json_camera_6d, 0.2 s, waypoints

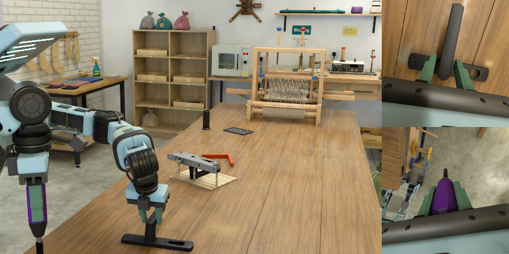R -289 157 826, -1 97 24, 27 24 -93, 34. L -113 267 1267, 7 83 56, 97 7 -22, 36. Base. Camera 637, 1 -97 -24
{"right": {"position": [-0.289, 0.157, 0.826], "rotation": [0.962, -0.056, 0.268, 0.274, 0.236, -0.932], "gripper": 0.034}, "left": {"position": [-0.113, 0.267, 1.267], "rotation": [0.227, -0.556, 0.800, 0.972, 0.074, -0.225], "gripper": 0.036}, "base": [0.000, 0.000, 0.000]}

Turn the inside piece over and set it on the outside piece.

{"right": {"position": [-0.289, 0.156, 0.825], "rotation": [0.961, -0.060, 0.271, 0.277, 0.237, -0.931], "gripper": 0.000}, "left": {"position": [-0.112, 0.271, 1.270], "rotation": [0.227, -0.555, 0.800, 0.972, 0.073, -0.225], "gripper": 0.036}, "base": [0.000, 0.000, 0.000]}
